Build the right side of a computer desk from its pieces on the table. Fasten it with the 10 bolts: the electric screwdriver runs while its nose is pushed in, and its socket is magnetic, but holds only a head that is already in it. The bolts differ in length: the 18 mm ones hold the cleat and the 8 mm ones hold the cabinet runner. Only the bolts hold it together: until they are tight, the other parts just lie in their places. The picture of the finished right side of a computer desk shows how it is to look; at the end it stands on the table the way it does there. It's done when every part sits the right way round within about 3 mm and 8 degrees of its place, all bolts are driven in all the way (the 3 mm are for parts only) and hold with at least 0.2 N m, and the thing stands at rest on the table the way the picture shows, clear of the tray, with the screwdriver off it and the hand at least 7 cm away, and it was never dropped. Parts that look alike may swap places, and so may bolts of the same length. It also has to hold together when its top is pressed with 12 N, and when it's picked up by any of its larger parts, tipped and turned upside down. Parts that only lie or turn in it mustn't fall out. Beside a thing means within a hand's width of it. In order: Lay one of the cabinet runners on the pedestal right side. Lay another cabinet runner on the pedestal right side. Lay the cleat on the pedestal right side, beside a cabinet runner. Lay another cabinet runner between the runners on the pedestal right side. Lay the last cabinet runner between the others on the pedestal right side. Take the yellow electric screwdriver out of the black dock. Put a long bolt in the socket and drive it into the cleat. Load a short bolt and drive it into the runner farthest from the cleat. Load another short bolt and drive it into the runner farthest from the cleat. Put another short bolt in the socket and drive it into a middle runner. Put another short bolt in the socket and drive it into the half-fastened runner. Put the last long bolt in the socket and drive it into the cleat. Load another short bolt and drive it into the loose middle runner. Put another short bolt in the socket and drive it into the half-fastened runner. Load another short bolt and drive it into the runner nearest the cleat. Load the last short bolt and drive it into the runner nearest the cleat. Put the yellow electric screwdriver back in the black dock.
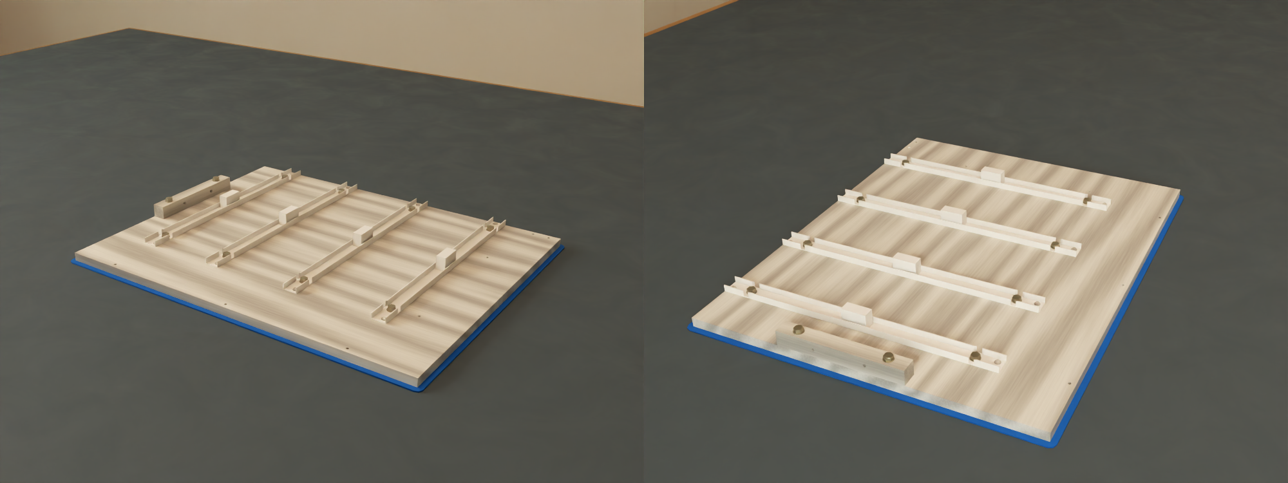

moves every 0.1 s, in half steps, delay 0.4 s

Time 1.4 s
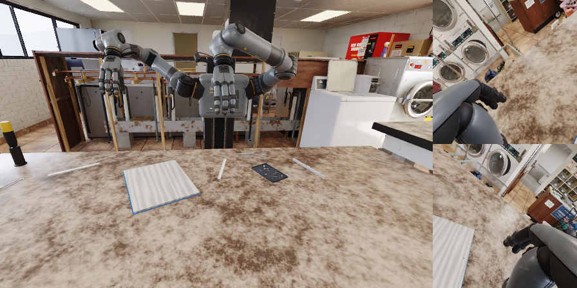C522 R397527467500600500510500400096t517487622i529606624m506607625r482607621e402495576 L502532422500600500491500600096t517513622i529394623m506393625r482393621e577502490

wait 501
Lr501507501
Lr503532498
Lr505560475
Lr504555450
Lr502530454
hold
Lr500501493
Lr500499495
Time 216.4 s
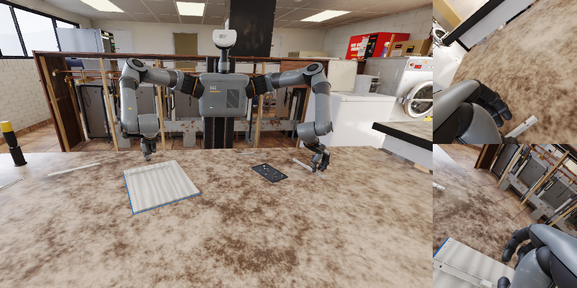C522 R424601454496600500468499595011t517527608i526565609m506544575r487540566e405510499 L622612459499600500408499462026t517474624i525432625m506432625r487459566e622510514

hold
Lt500497500i500503500m500502500
Lt500494500i499506500m500506500
Li499507500
Lt500495500i499507500m500506500
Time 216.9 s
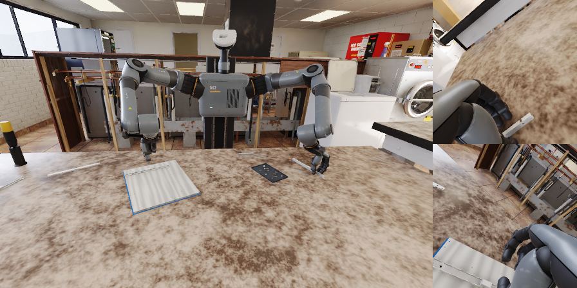C522 R424601454496600500468499595011t517527608i526565609m506544575r487540566e405510499 L622614458499600500407499462026t517474624i525432625m506432625r487459566e622511514

Lt500495500i499507500m500506500
Lt500495500i499508500m500506500
Lt500495500i499508499m500506500
Lt500495500i499507499m500506500
Lt500498499i500503499m500503499
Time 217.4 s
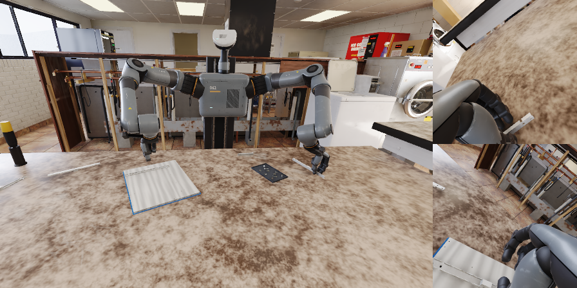C522 R424601454496600500468499595011t517527608i526565609m506544575r487540566e405510499 L622614458499600500407499462012t517468624i525439626m506439625r487459566e622511514

Lt500495498i500504498m500502498
Lt501490496i500506497m500503497r500500497
Lt502486495i499507497m500505497
Lr500500497
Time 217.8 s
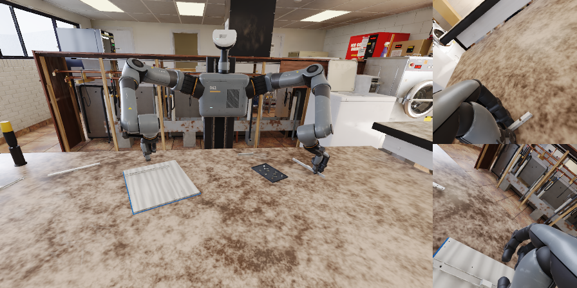C522 R424601454496600500468499595011t517527608i526565609m506544575r487540566e405510499 L622614458499600500407499462001t517464624i524446625m506446626r487459566e622511514

Lt502488496r500500497
hold
Lr500500497
Lr500500497
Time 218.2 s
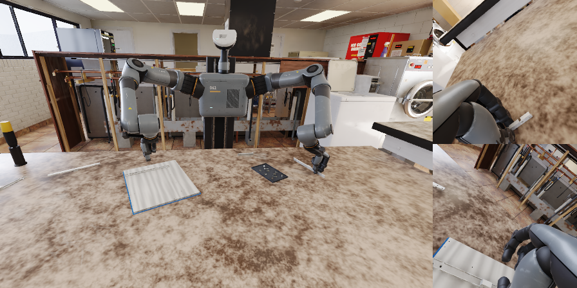C522 R424601454496600500468499595011t517527608i526565609m506544575r487540566e405510499 L622614458499600500407499462000t517462623i524447624m506446624r487459564e622511514

hold
Lr500499498
Lr500499498
hold
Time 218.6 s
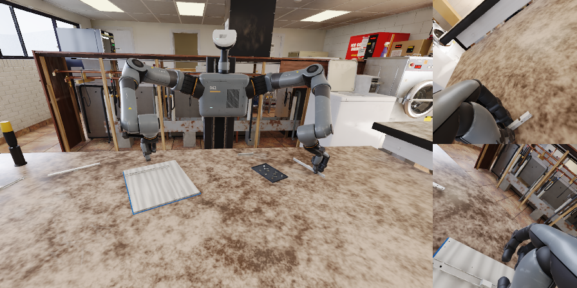C522 R424601454496600500468499595011t517527608i526565609m506544575r487540566e405510499 L622614458499600500407499462000t517462623i524447624m506446624r487459560e622511514

Lr500499499
hold
hold
hold
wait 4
